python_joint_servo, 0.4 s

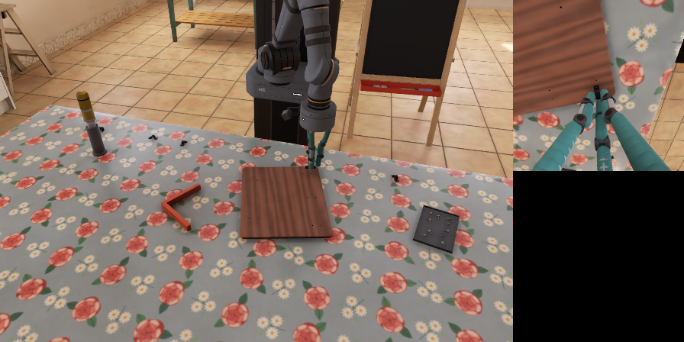R joints -20 -19 21 136 -6 27 -106, 408 219 53, 0 0 -100, -66 -75 0, 14. Torso joints 677. Base. Camera 1396 362 766, -76 -25 -60, -31 95 -1
arm.servo_j([-0.349, -0.335, 0.373, 2.367, -0.107, 0.467, -1.850])
arm.gripper.move(0.014)
torso.move(0.677)
base.move(0.000, 0.000, 0.000)

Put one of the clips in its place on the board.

arm.servo_j([-0.352, -0.333, 0.392, 2.377, -0.106, 0.431, -1.829])
arm.gripper.move(0.011)
